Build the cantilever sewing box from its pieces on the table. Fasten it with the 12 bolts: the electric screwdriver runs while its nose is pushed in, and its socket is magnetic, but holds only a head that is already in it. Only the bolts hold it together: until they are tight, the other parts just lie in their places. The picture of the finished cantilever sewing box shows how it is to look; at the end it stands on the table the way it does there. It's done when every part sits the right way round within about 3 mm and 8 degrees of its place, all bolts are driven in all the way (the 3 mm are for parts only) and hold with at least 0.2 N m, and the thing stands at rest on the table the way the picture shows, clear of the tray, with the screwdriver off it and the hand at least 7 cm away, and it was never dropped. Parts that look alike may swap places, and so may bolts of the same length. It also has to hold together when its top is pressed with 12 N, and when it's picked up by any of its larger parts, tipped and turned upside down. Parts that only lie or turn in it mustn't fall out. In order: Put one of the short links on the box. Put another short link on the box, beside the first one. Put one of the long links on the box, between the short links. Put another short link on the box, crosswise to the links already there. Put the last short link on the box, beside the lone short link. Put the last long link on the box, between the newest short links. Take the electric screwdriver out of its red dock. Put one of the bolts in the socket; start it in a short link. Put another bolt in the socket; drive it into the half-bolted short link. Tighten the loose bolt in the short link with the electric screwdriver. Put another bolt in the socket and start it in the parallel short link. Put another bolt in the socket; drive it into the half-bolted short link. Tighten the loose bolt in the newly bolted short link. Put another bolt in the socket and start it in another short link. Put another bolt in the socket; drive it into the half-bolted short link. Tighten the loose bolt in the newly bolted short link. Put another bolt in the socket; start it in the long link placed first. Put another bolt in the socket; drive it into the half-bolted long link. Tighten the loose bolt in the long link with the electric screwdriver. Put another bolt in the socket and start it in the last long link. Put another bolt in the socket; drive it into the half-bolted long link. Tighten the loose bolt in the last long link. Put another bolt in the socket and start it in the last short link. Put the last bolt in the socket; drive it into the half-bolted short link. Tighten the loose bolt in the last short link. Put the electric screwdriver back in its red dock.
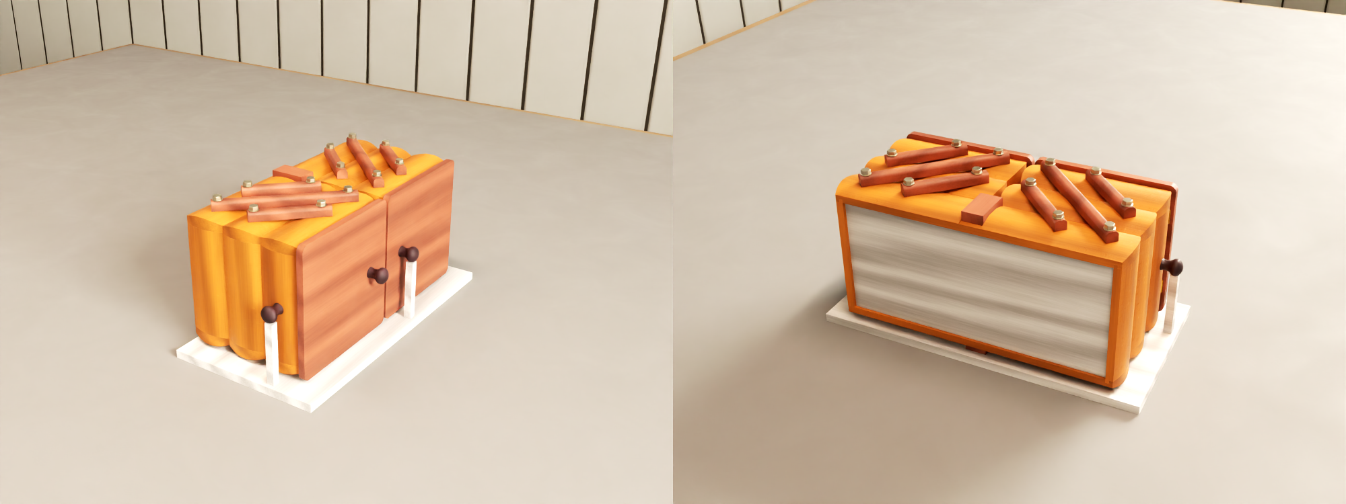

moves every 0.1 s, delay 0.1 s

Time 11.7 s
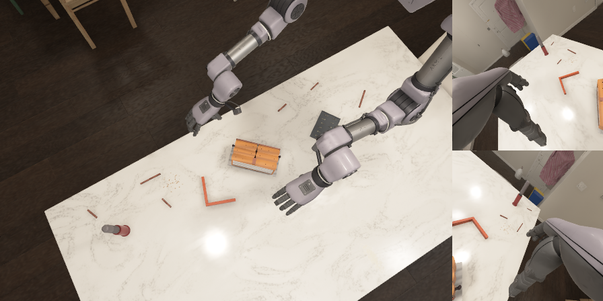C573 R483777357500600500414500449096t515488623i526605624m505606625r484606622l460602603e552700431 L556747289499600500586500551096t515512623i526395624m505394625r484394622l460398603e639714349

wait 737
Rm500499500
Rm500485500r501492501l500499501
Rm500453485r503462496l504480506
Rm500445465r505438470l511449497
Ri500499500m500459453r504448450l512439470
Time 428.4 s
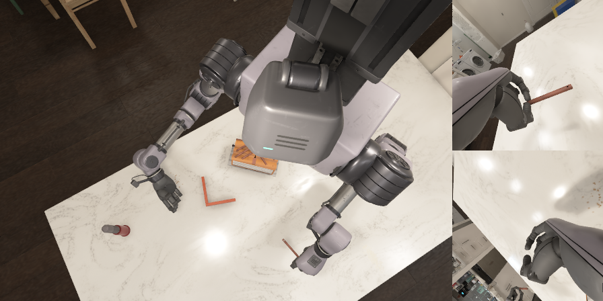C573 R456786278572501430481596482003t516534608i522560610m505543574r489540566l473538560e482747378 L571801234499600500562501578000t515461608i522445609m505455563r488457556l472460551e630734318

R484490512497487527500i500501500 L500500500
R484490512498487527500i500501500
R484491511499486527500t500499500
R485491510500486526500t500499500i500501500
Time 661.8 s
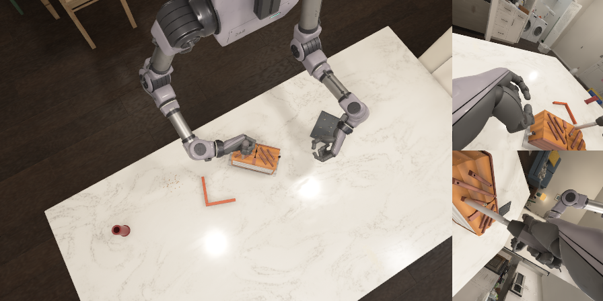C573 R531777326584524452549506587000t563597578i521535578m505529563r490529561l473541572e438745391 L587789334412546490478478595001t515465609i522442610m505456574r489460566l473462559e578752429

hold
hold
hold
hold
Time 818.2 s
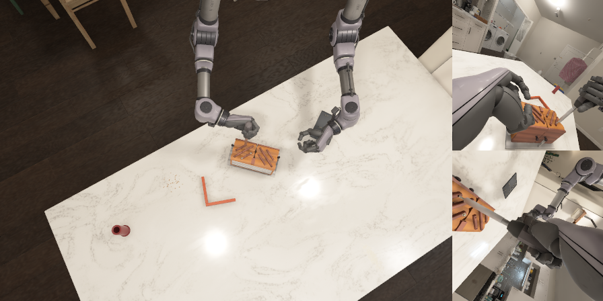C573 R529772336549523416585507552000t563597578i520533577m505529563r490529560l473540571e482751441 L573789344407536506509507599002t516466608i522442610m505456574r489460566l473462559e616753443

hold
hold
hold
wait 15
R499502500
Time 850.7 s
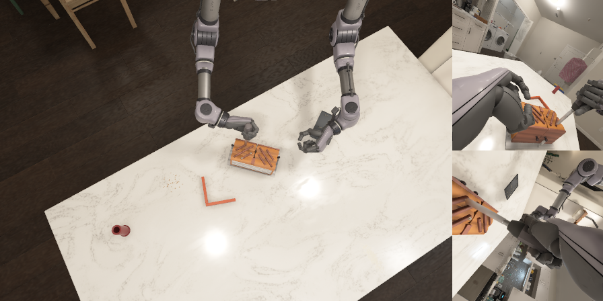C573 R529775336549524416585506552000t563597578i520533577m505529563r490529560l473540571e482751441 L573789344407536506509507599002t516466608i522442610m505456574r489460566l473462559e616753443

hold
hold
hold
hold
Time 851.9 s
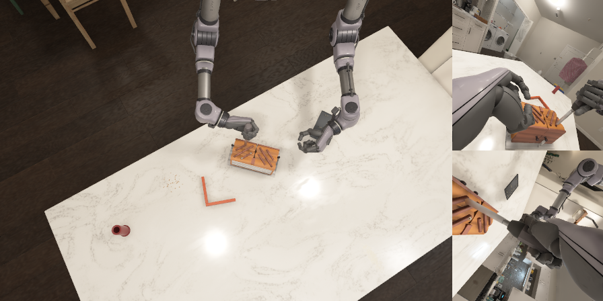C573 R529776336549524416585506552000t563597578i520533577m505529563r490528560l473540571e482751441 L573789344407536506509507599002t516466608i522442610m505456574r489460566l473462559e616753443

hold
hold
hold
hold
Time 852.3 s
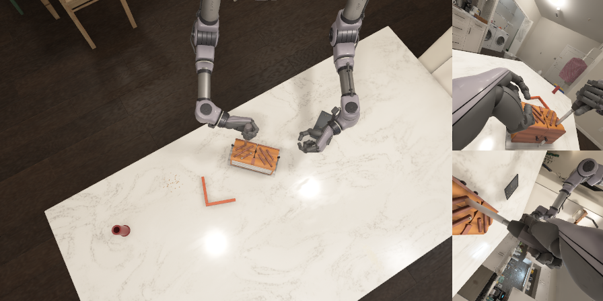C573 R529776336549524416585506552000t563597578i520533577m505529563r490528560l473540571e482751441 L573789344407536506509507599002t516466608i522442610m505456574r489460566l473462559e616753443

hold
hold
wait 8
R500502501500499500500
R500502501500497500500
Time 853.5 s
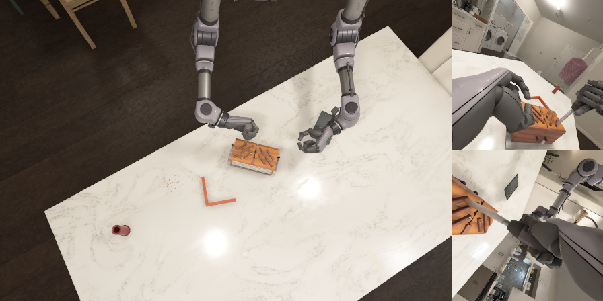C573 R529776336549524416585506552000t563597578i520533577m505529563r490528560l473540571e482751441 L573789344407536506509507599002t516466608i522442610m505456574r489460566l473462559e616753443

R501498501500496500500
R500487501500497500500
R499479501
R499482500
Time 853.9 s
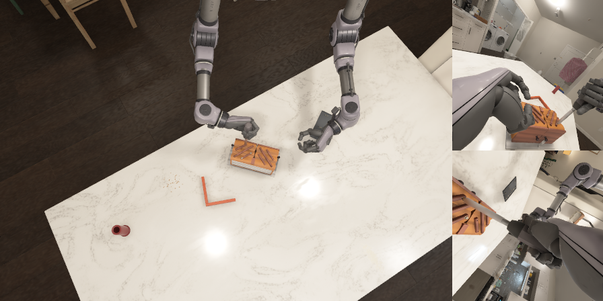C573 R529771337552524418583506555000t563597578i520533577m505529563r490529560l473540571e481751439 L573789344407536506509507599002t516466608i522442610m505456574r489460566l473462559e616753443

hold
hold
hold
hold
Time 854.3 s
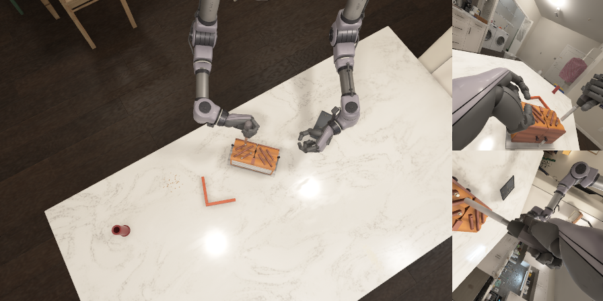C573 R529769337553524418583506555000t563597578i520533577m505529563r490529560l473540571e481751439 L573789344407536506509507599002t516466608i522442610m505456574r489460566l473462559e616753443

hold
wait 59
R500499500500499500500 L500501500499501499500
R501497501499499499500 L502501501497503497500
R502494503499499498500 L504503503495505493500
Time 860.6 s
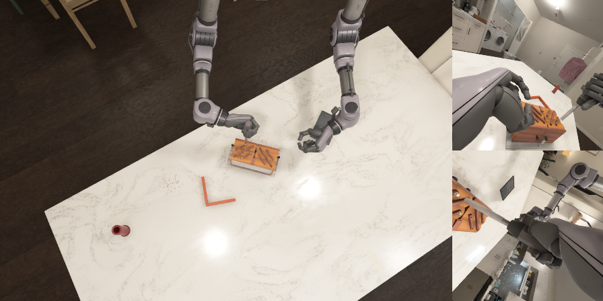C573 R529769337553523419583506556000t563597578i520533577m505529563r490529560l473540571e481751439 L573789344407537507510508599002t516466608i522442610m505456574r489460566l473462559e616753443

R503491506498498496500 L506505506492509487500
R503489508497497495500 L507507509489512483500
R504487508495496494500 L508509509487515480500
R506486509495496493500 L509511510486517479500
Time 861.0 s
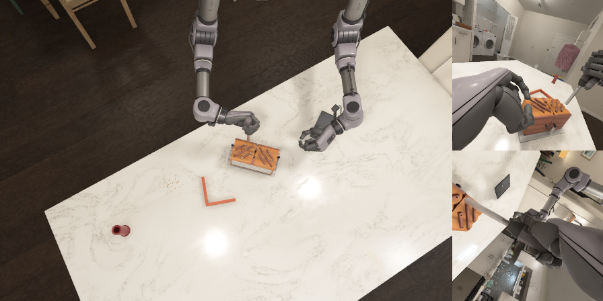C573 R531765340557517420581504558000t563597578i520533577m505529563r490528560l473540571e481751441 L576792347417555512526517595002t516466608i522442610m505456574r489460566l473462559e617753442

R506487510495496493500 L509512509486518480500
R505487510495496493500 L509512510487519481500
R505488510494495493500 L510511511487521482500
R506488509494495493500 L510511512487522482500
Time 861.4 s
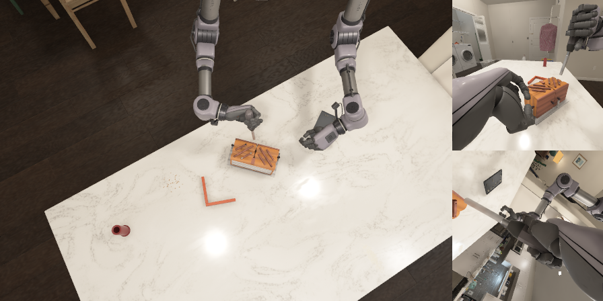C573 R534759344564502423577500564000t563597578i520533577m505529563r490528560l473540571e483752443 L581799353444581518559524577002t516466608i522442610m505456574r489460566l473462559e616752440

R507488509495496493500 L510512512488523483500
R506486509495496493500 L510513513488524484500
R507485509495496493500 L511513513489525486500
R507485509494495493500 L511513513489526487500
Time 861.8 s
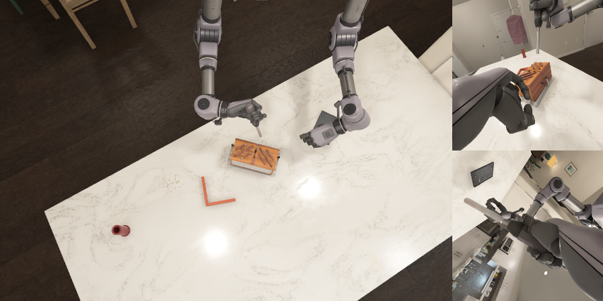C573 R537753348568489427573498568000t563597578i520533577m505529563r490528560l473540571e486752444 L587805358470594516586519548002t516466608i522442610m505456574r489460566l473462559e614752437

R507486508494496494500 L511513513490526488500
R506486508495496494500 L510513513491527488500
R507485508495496493500 L510513512492527490500
R507485508495495493500 L511514511493528491500
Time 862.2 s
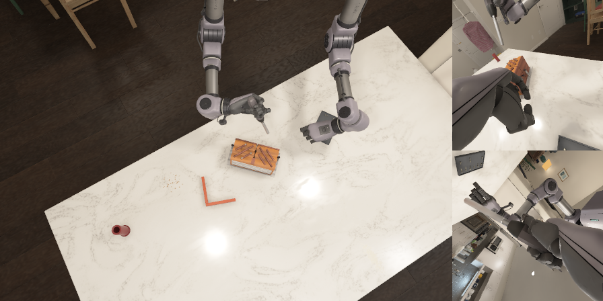C573 R539747352570479432569497572000t563597578i520533577m505529563r490528560l473540571e488752444 L592810363489599511598509515002t516466608i522442610m505456574r489460566l473462559e611752436

R507486508494495493500 L512514512494529492500
R506486508494496493500 L511515512494530493500
R506486508495496494500 L512515513495530495500
R506487508495496494500 L512514513496530496500
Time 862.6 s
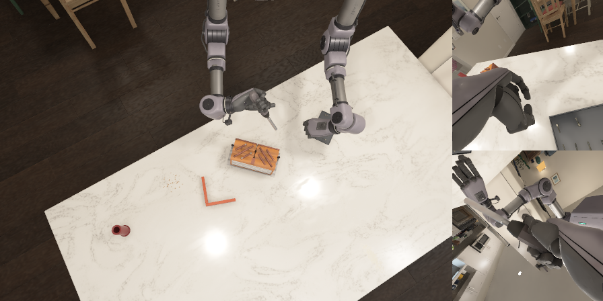C573 R542741356571466438564496576000t563597578i520533577m505529563r490528560l473540571e493753444 L598817367503600502596498473002t516466608i522442610m505456574r489460566l473462559e607752433

R507488507495496494500 L512513512498530497500
R507490507496496494500 L512514512499530499500
R505491505497497496500 L514516512500531500500
R503494504498498497500 L516516512501530501500
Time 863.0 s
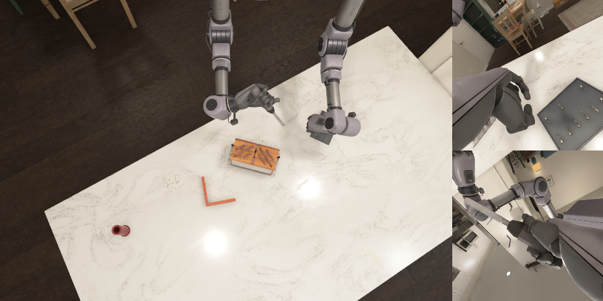C573 R545735359571455445559496580000t563597578i520533577m505529563r490528560l473540571e498753443 L604824373505600497572494431002t516466608i522442610m505456574r489460566l473462559e603751429

L514516511502529502500
L512515510502527502500
L510515508502523502500
L506514505502516502500
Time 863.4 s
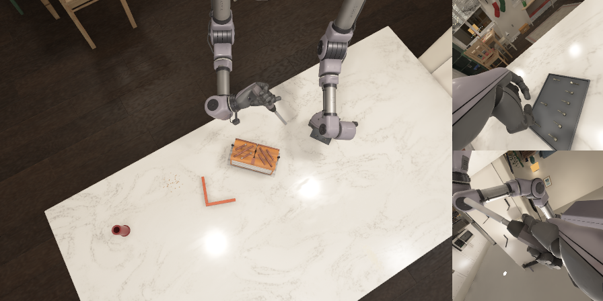C573 R545735360570454446559496581000t563597578i520533577m505529563r490528560l473540571e498753443 L609830377501600498544498410002t516466608i522442610m505456574r489460566l473462559e603750425

L503511502501509501500
L501506500500504500500
L500503501
hold
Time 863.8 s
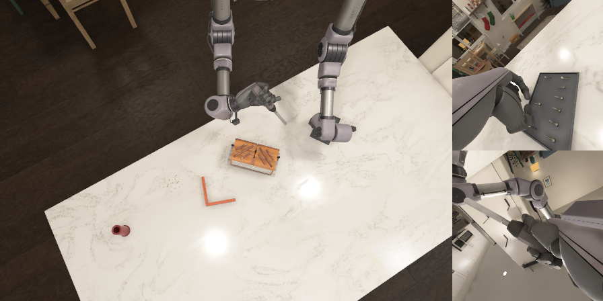C573 R545735360571454446559496581000t563597578i520533577m505529563r490528560l473540571e498753443 L610834378499600500532500405002t516466608i522442610m505456574r489460566l473462559e602750422

hold
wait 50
L501502500500503500500
L503505501500507500500
L504507503500510500500
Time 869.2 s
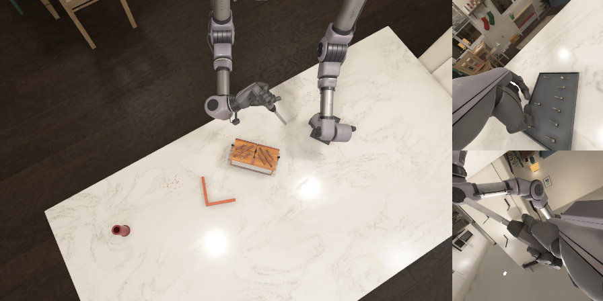C573 R545735360571454446559496581000t563597578i520533577m505529563r490528560l473540571e498753443 L610834378499600499531500405002t516466608i522442610m505456574r489460566l473462559e602750422

L504508503500511500500
L503508502500508499500
L502508500500504499500
L501508500
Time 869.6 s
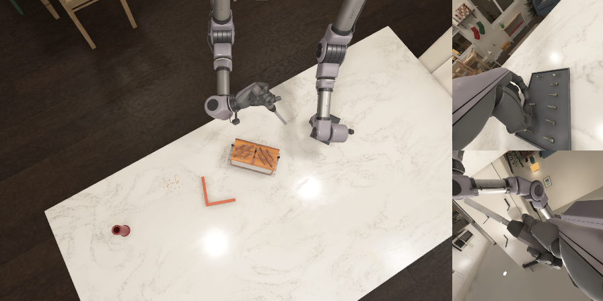C573 R545735360571454446559496581000t563597578i520533577m505529563r490528560l473540571e498753443 L612837379499600499518500402002t516466608i522442610m505456574r489460566l473462559e601749421

L501507500
L501505500
hold
hold
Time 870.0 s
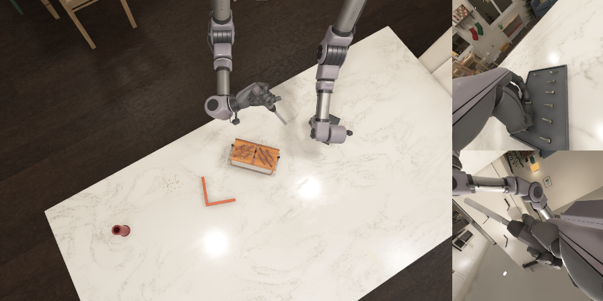C573 R545735360571454446559496581000t563597578i520533577m505529563r490528560l473540571e498753443 L612840379500600500517500401001t516466608i522442609m505456574r489460566l473462559e601748419

Lt500498500i500502500
L500502500
Lt501495498i500504498m500500498r500500498l500500499
L500502500t501493497i500506497m500500497r500500497l500500497
Lt501493497i500506497m500500497
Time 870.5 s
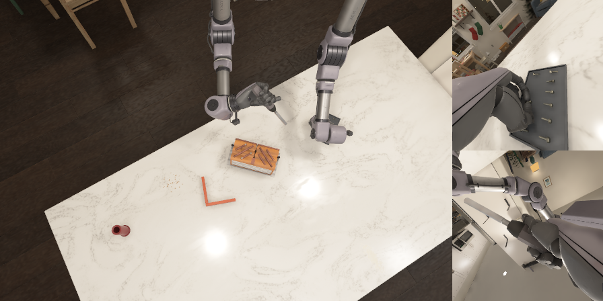C573 R545735360571454446559496581000t563597578i520533577m505529563r490528560l473540571e498753443 L612840379500600500517500401000t516461606i522446607m505456572r489460564l473462558e601748418

Lm500500497r500500497
L500501500i500504498m500500497r500500497l500500498
Lt500498500i500503499m500500497l500500498
Lt500500501i500501500m500500497r500499497l500500498
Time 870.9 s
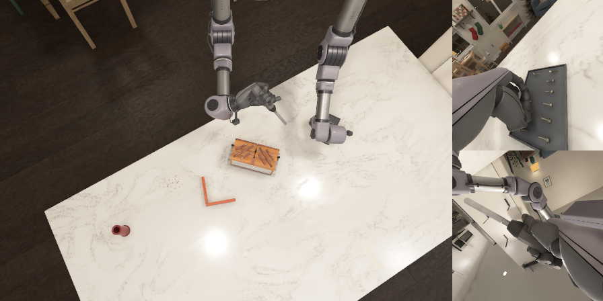C573 R545735360571454446559496581000t563597578i520533577m505529563r490528560l473540571e498753443 L612840379500600500517500401000t516459605i521447607m505456569r489460561l473462555e601748418

Lr500499498l500499499
Li500502500r500499500
hold
Lm500500501
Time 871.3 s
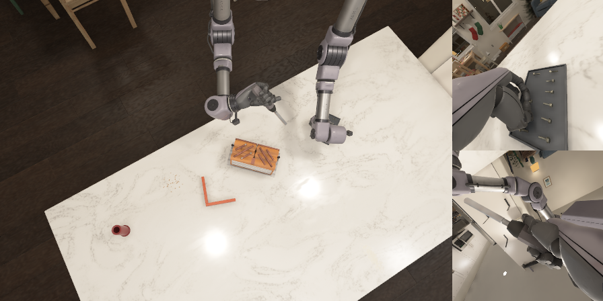C573 R545735360571454446559496581000t563597578i520533577m505529563r490528560l473540571e498753443 L612840379500600500517500401000t516460606i521447608m505456567r488459560l473461554e601748418

hold
Lt501499500
Ll500500501
hold
hold
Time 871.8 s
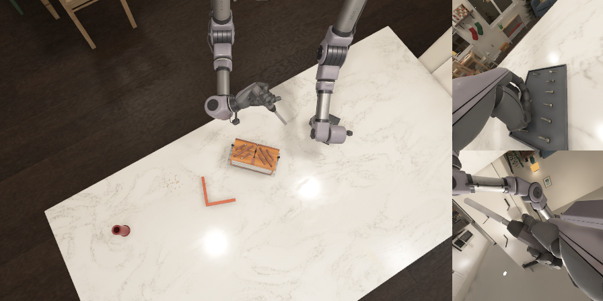C573 R545735360571454446559496581000t563597578i520533577m505529563r490528560l473540571e498753443 L612840379500600500517500401000t516460606i521447608m505456568r488459560l473461555e601748418

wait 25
L500501500
L500500500
L500497500i500502499
L500492500
L498487499500498500500t501498500
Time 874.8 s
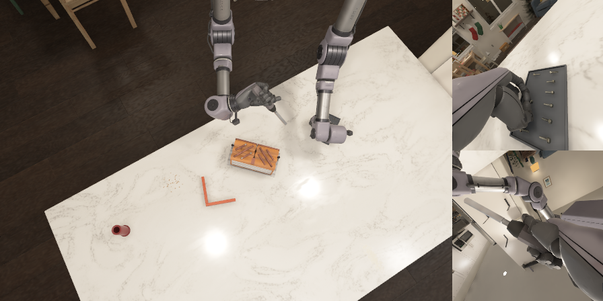C573 R545735360571454446559496581000t563597578i520533577m505529563r490528560l473540571e498753443 L612839379500600500517500401000t516460607i521447608m505456568r488459560l473461555e601749420

L496484498499495499500i500502499
L493484495498489498500
L490484492497482497500t500498500i500503499
L488485490496476496500
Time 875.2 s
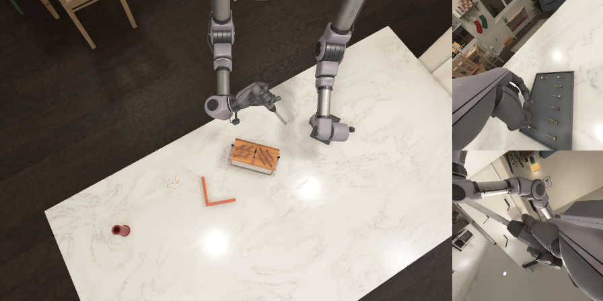C573 R545735360571454447559496581000t563597578i520533577m505529563r490528560l473540571e498753443 L610833378502600498528497404000t517459607i521447608m505456568r488459560l473461555e600750423

L485487490496473496500
L484488490497471497500t501497499i500504498
L484488489497470498500
L485488488498470498500
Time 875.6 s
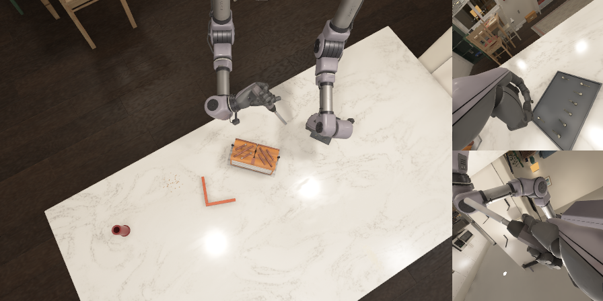C573 R545735360571454447559496581000t563597578i520533577m505529563r490528560l473540571e498753443 L604827373509599495563490423000t516459607i521447609m505456568r488459560l473461555e600750427

L486487488500471500500
L486487488501470501500
L488487488501470502500
L488488488502470503500
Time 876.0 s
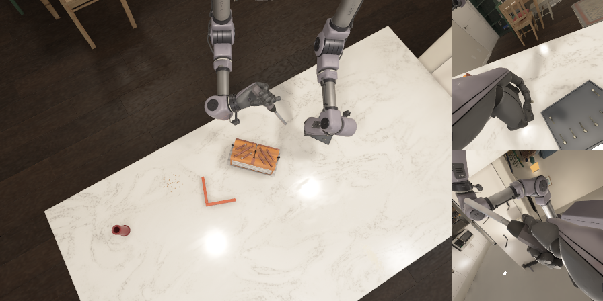C573 R545735360571454446559496581000t563597578i520533577m505529563r490528560l473540571e498753443 L598821368511599500592490461000t516459608i521448609m505456568r488459560l473461555e601751430

L488488488503471504500
L488488488504470505500
L487488489505471506500
L488488490506472508500i500504497
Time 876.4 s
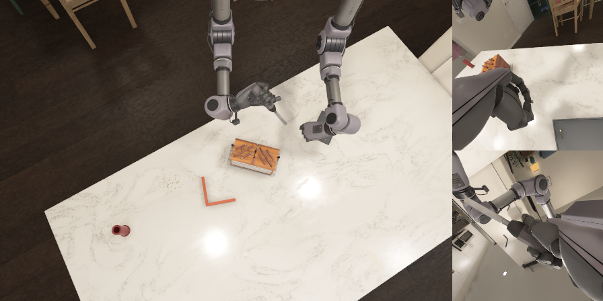C573 R545735360571454446559496581000t563597578i520533577m505529563r490528560l473540571e498753443 L592816364502600509600497502000t516459608i521448609m505456568r488459560l473461555e603752433

L490487489506472509500t501496499i500505497m500500499l500500499
L490487489507473510500t501495498r500500499
L488488489508473511500m500500498l500500498
L487488489509474512500t501496498
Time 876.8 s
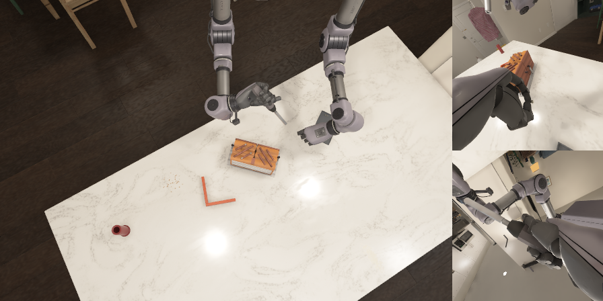C573 R545735360571454446559496581000t563597578i520533577m505529563r490528560l473540571e498753443 L586810360484597517591508541000t516459608i521447609m505456567r488459559l473461554e607752436

L488488489509474513500i500506496r500499499
L489488490510475514500t501495498l500499499
L490489490510476515500t501494497i500507495m500499499r500499499
L490488490511477516500m500499498r500500499
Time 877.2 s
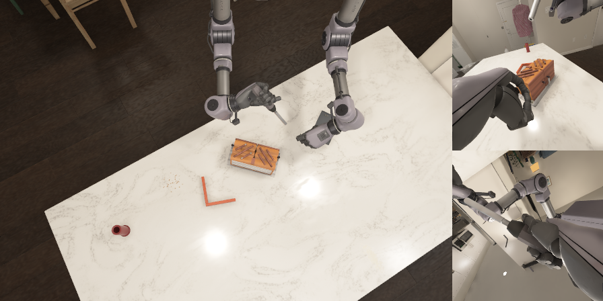C573 R545735360571454446559496581000t563597578i520533577m505529563r490528560l473540571e498753443 L580805355458588521568515572000t516459608i521448609m505456565r488458558l472461552e609753439

L490489491511478516500t501493497i499508495r500500498l500500499
L489489491511479517500t501497499i500505497r500500499
L488489490512480519500i500504497m500501502r500500501l500500501
L488490489513480520500m500501503r500501502
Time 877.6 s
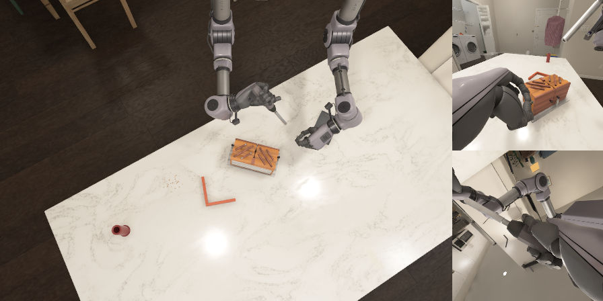C573 R545735360571454446559496581000t563597578i520533577m505529563r490528560l473540571e498753443 L575799351432571518539514591000t516459608i521448609m505455564r488458557l472460552e611753442

L489491490513481521500r500501503l500501502
L490492492512483520500m500500502l500501502
L491492493511485519500
L492493494508488515500
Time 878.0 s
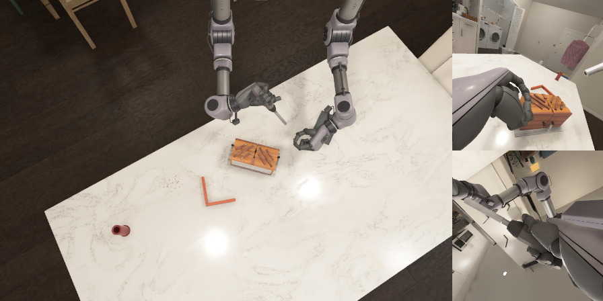C573 R545735360571454446559496581000t563597578i520533577m505529563r490528560l473540571e498753443 L570795347413549510515505599000t516459608i521448609m505456567r488459560l473461554e611753444

L494495495506492511500
L497498497504496506500
L499499499
hold
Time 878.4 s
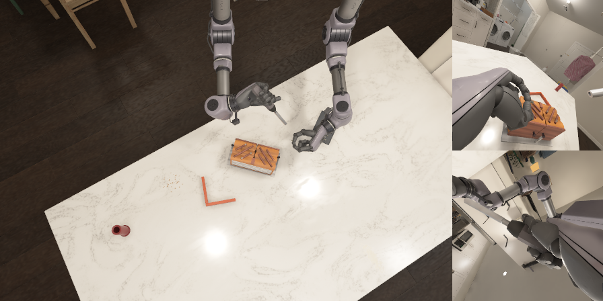C573 R545735360571454446559496581000t563597578i520533577m505529563r490528560l473540571e498753443 L568792345407536505505499600000t516459608i521448609m505456568r488459560l473461555e610753445

hold
hold
hold
hold
hold
hold
hold
hold
Lt501498499
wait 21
R501500500499500501500 L500500500499499501500
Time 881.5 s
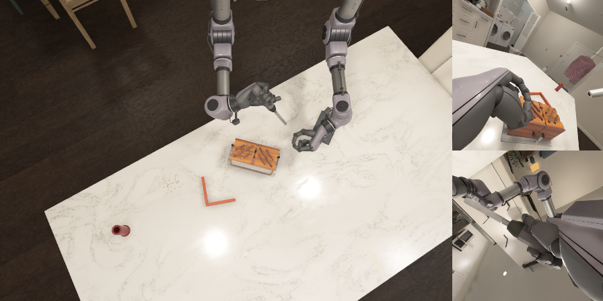C573 R545735360571454446559496581000t563597578i520533577m505529563r490528560l473540571e498753443 L568792345407536505505499600000t516459608i521448609m505456568r488459560l473461555e609753445

R502501500 L500500500499498501500
R505504499500501502500 L500499500498497501500
R508507498500502503500 L499498500496495502500
R511510497500502504500 L500498501495493503500
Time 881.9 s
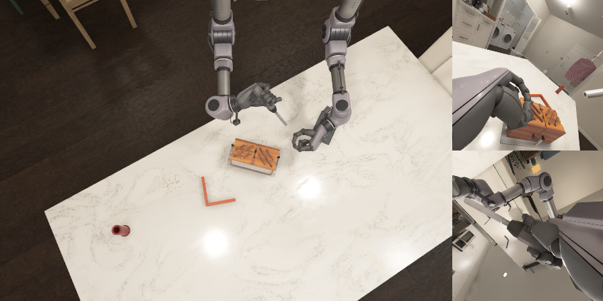C573 R547736359571455446560498580000t563597578i520533577m505529563r490528560l473540571e499753443 L568792345406535500500502600000t516459608i521448609m505456568r488459560l473461555e609753447

R513513496499503505500 L500499502494491504500
R515514494499503506500 L499499502493491504500
R516514494499503506500 L498498502493491504500
R515513493499503506500 L498498502494491504500
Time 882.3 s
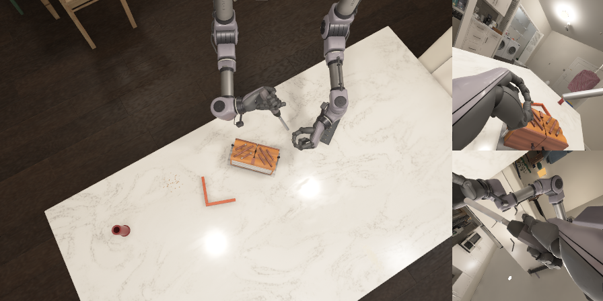C573 R552742358572458444563503578000t563597578i520533577m505529563r490528560l473540571e502753443 L567791345405530487489510599000t516459608i521448609m505456568r488459560l473461555e609753451

R514512494499503506500 L499499502494492504500
R514511495500503506500 L500500502495494503500
R513510496500503505500 L500499500497496502500
R510509497500502504500 L500499500499497501500
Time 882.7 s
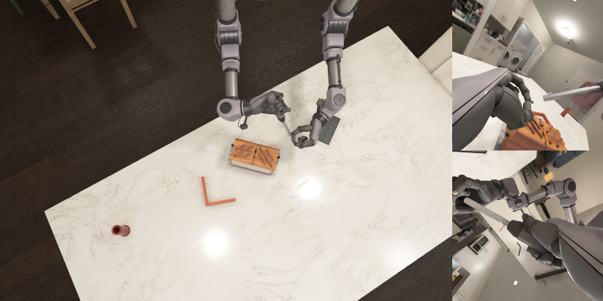C573 R559747355572463441566510575000t563597578i520533577m505529563r490528560l473540571e506753443 L567790345406524475478517596000t516459608i521448609m505456568r488459560l473461555e608752455

R506506498500502503500
R503503499
hold
hold
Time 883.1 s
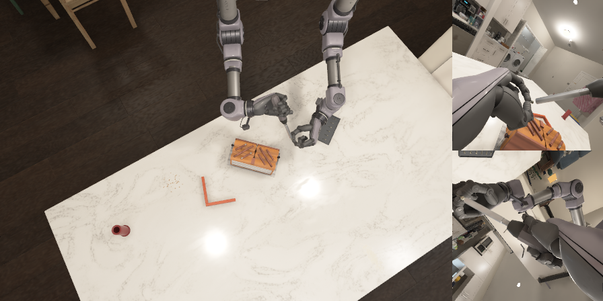C573 R561749355572464440567512573000t563597578i520533577m505529563r490528560l473540571e507752443 L567790345407523473477517596000t516459608i521448609m505456568r488459560l473461555e608752456

hold
R500500500500500501500
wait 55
L499500500499500501500
L499499500499499502500
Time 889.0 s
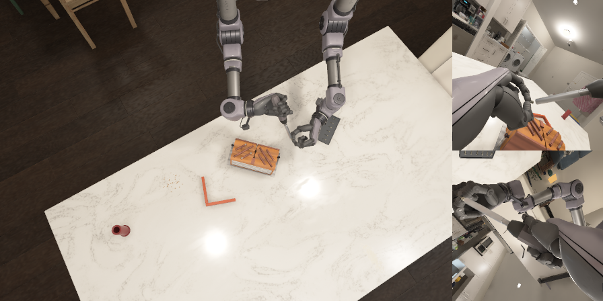C573 R561750355572465440567512573000t563597578i520533577m505529563r490528560l473540571e507752443 L567790345406523473477517596000t516459608i521448609m505456568r488459560l473461555e608752456

L499499500498499503500
L498498500498499503500
L498498500499499502500
L498499501
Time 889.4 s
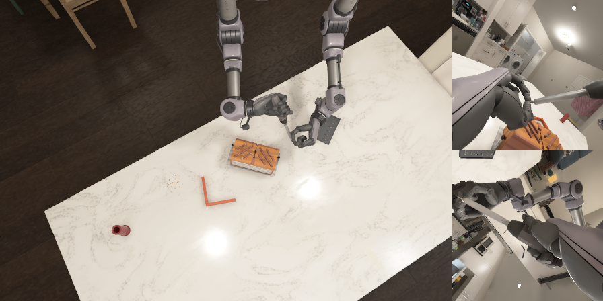C573 R561750355572465440567512573000t563597578i520533577m505529563r490528560l473540571e507752443 L566790345406519471474518595000t516459608i521448609m505456568r488459560l473461555e608752455

L499499501
hold
L499498500499499501500
L499499501499498501500
